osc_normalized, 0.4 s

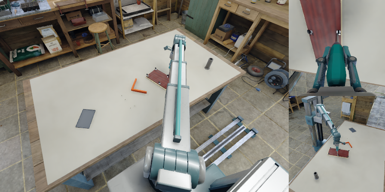R 641 -533 150, 5 4 -100, 25 -97 -3, 28. Base. Camera 18 130 902, 51 -33 -79, -54 -84 0

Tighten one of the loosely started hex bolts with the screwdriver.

[-0.021, 0.013, -0.006, -0.025, -0.037, 0.000, 1.00, 0.000, 0.000, 0.000]
